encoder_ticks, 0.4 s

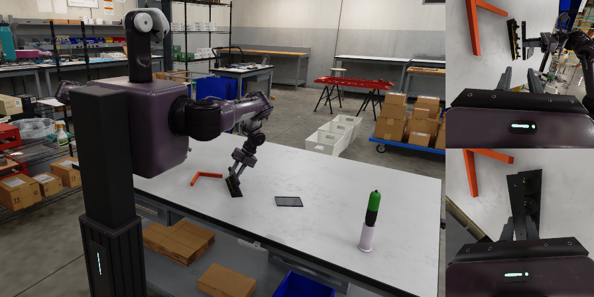R joints 91 6 -133 51 -48 53 -75, 551 -54 66, -33 34 -88, 59 -65 -47, 22. L joints 76 82 -108 124 -12 13 -30, 435 137 170, 37 -78 -50, 22 -45 86, 32. Torso joints 727. Base. Camera -654 -758 719, 79 51 -35, 55 -84 2
3080,2121,539,2626,1503,2656,1193,22,2914,2981,819,3454,1915,2193,1704,32,727,0,0,2048

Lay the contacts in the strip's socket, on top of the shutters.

3071,2120,526,2613,1508,2662,1184,10,2913,2981,819,3454,1915,2194,1704,32,727,0,0,2048
